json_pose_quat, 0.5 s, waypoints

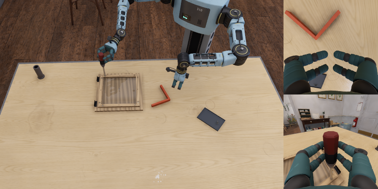R 648 -345 948, 98 9 -16, 10 -100 0, 25, tips 19 -20 131, 19 21 130, -19 21 130, -19 -20 130. L 497 136 869, 0 0 -100, -98 -20 0, 11, tips 19 13 109, 19 -14 109, -19 -13 109, -19 13 109. Base. Camera 1363 443 1995, -49 -33 -81, -57 82 1
{"right": {"position": [0.648, -0.345, 0.948], "rotation": [0.032, -0.762, -0.035, -0.646], "gripper": 0.025, "thumb": [0.019, -0.020, 0.131], "index": [0.019, 0.021, 0.130], "middle": [-0.019, 0.021, 0.130], "ring": [-0.019, -0.020, 0.130]}, "left": {"position": [0.497, 0.136, 0.869], "rotation": [0.000, 0.776, -0.631, -0.001], "gripper": 0.011, "thumb": [0.019, 0.013, 0.109], "index": [0.019, -0.014, 0.109], "middle": [-0.019, -0.013, 0.109], "ring": [-0.019, 0.013, 0.109]}, "base": [0.000, 0.000, 0.000]}

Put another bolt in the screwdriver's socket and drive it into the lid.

{"right": {"position": [0.647, -0.345, 0.928], "gripper": 0.010, "thumb": [0.019, 0.005, 0.120], "index": [0.019, -0.018, 0.107], "middle": [-0.019, -0.018, 0.107], "ring": [-0.019, 0.017, 0.110]}, "left": {"position": [0.496, 0.136, 0.869]}}
